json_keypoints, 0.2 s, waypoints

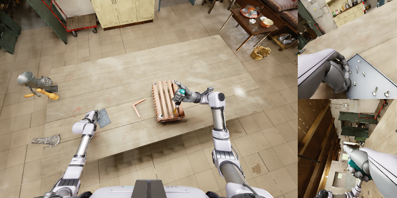R 401 -140 406, -57 67 49, 68 71 -18, 0, tips 65 97 79, 21 35 74, 5 31 68, -10 31 66, -28 43 73. L 391 437 0, 7 -19 -98, -94 -34 0, 0, tips 16 -40 108, 21 -51 109, 5 -44 69, -12 -41 61, -27 -39 55. Base. Head 0 69. Camera 216 0 869, 36 0 -93, 0 -100 0
{"right": {"points": [468.7, -220.2, 347.7, 394.1, -147.3, 407.7, 407.8, -133.1, 404.1], "thumb": [65.0, 96.5, 78.7], "index": [20.7, 34.9, 74.2], "middle": [5.0, 31.4, 68.2], "ring": [-10.5, 30.8, 65.8], "little": [-27.9, 42.8, 73.3]}, "left": {"points": [382.8, 460.5, 117.3, 381.3, 433.8, -0.1, 400.1, 440.6, -0.2], "thumb": [15.8, -39.8, 107.8], "index": [21.2, -51.5, 109.4], "middle": [5.0, -43.6, 69.0], "ring": [-11.5, -41.2, 61.1], "little": [-27.3, -38.7, 55.5]}, "base": [0.0, 0.0, 0.000], "head": [-0.001, 1.202]}

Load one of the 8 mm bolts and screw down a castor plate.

{"right": {"points": [468.6, -220.4, 348.5, 393.8, -147.4, 408.3, 407.7, -133.0, 404.6], "thumb": [64.2, 95.1, 79.6], "index": [20.7, 36.2, 67.6], "middle": [5.0, 34.2, 62.2], "ring": [-10.5, 33.3, 61.4], "little": [-27.9, 42.9, 70.4]}, "left": {"points": [382.8, 460.5, 117.3, 381.1, 433.7, -0.1, 400.2, 440.6, -0.2], "thumb": [16.0, -40.4, 108.3], "index": [21.3, -48.5, 108.4], "middle": [5.0, -43.6, 69.7], "ring": [-11.4, -41.3, 61.0], "little": [-27.1, -38.2, 55.8]}}
